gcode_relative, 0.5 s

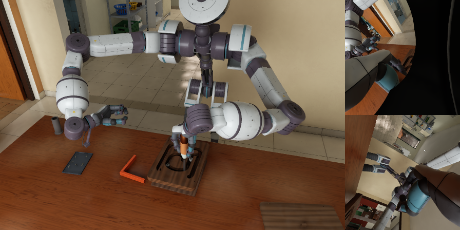R 552 -267 237, -34 94 -4, -94 -33 8, 10, tips 24 37 133, 26 80 135, 8 54 93. L 685 40 198, 3 4 -100, 60 80 5, 24, tips 21 -33 153, 33 -76 154, 9 -78 153. Base. Camera 1540 242 971, -79 -23 -56, -27 96 -2

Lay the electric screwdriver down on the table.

T1 G91 G1 X0.0 Y0.0 Z0.0 A0.0 B0.0 C0.0 S10.4
T2 G91 G1 X0.0 Y0.0 Z0.0 A0.0 B0.0 C0.0 S8.9
